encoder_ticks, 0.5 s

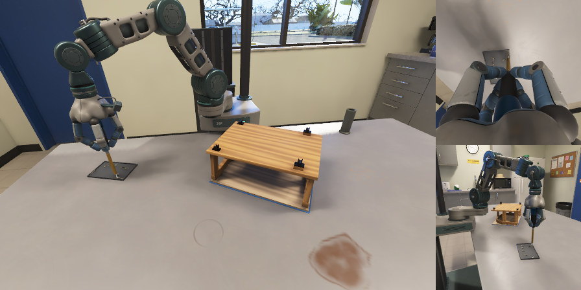R joints 20 39 26 88 0 66 8, 432 -424 144, 0 -1 -100, 38 -93 1, 19, tips 0 -19 155, 19 0 155, 0 19 155, -19 0 155. Torso joints 516. Base. Camera 1024 -125 448, -86 10 -51, 14 99 -4
2279,2492,2345,3044,2050,2798,2142,19,0,-19,155,19,0,155,0,19,155,-19,0,155,516,0,0,2048

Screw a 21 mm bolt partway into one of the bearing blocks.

2277,2496,2349,3052,2040,2793,2152,4,0,2,142,-13,0,132,0,-14,132,14,0,132,516,0,0,2048
